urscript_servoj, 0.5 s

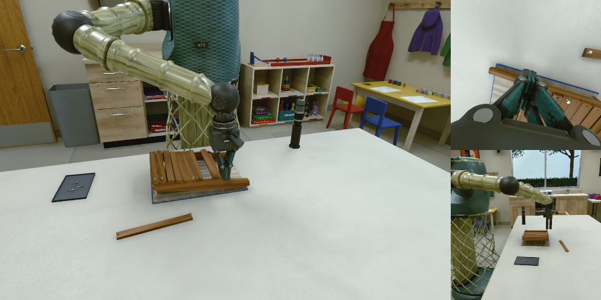R joints 85 20 74 90 86 71 -119, 745 65 83, -1 3 -100, 19 -98 -3, 0. Torso joints 723. Base. Camera 1463 4 517, -89 8 -45, 8 100 2
servoj([1.4892, 0.3460, 1.2935, 1.5749, 1.5043, 1.2435, -2.0827])
rq_move(255)
set_torso([0.723])
set_base([0.000, 0.000, 0.0000])

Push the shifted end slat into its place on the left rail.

servoj([1.4840, 0.3427, 1.2899, 1.5698, 1.5006, 1.2382, -2.0827])
rq_move(254)
set_base([0.000, 0.000, 0.0001])
